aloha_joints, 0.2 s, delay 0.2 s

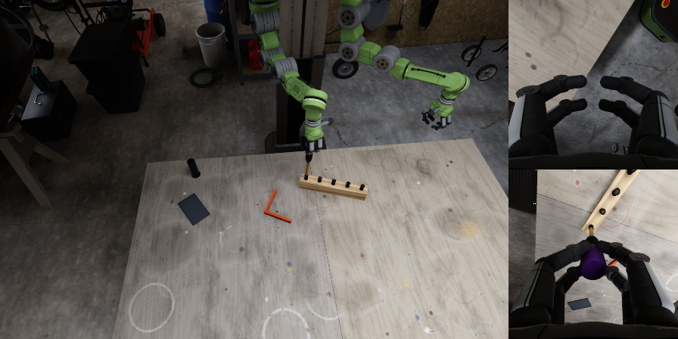R joints -15 31 63 17 54 -140 49, 622 -52 281, 3 1 -100, 94 34 3, 6, tips 20 -11 145, 18 11 146, -18 10 145, -18 -12 145. L joints 50 10 68 18 40 -119 21, 409 587 136, -1 0 -100, -86 -51 1, 16, tips 18 16 131, 18 -16 131, -18 -16 131, -18 16 131. Torso joints 729. Base. Camera 1436 -252 1286, -59 -3 -81, 4 100 -7
[0.872, 0.178, 1.190, 0.318, 0.704, -2.077, 0.367, 0.13, 0.018, 0.016, 0.131, 0.018, -0.016, 0.131, -0.018, -0.016, 0.131, -0.018, 0.016, 0.131, -0.259, 0.537, 1.102, 0.302, 0.949, -2.445, 0.857, 0.05, 0.020, -0.011, 0.145, 0.018, 0.011, 0.146, -0.018, 0.010, 0.145, -0.018, -0.012, 0.145, 0.729, 0.000, 0.000, 0.000]

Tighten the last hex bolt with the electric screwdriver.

[0.872, 0.177, 1.190, 0.319, 0.703, -2.076, 0.367, 0.13, 0.018, 0.015, 0.131, 0.018, -0.016, 0.131, -0.018, -0.016, 0.131, -0.018, 0.015, 0.131, -0.260, 0.530, 1.092, 0.312, 0.939, -2.432, 0.848, 0.00, 0.018, 0.001, 0.139, 0.019, -0.011, 0.136, -0.017, -0.011, 0.134, -0.018, 0.013, 0.132, 0.729, 0.000, 0.000, 0.000]
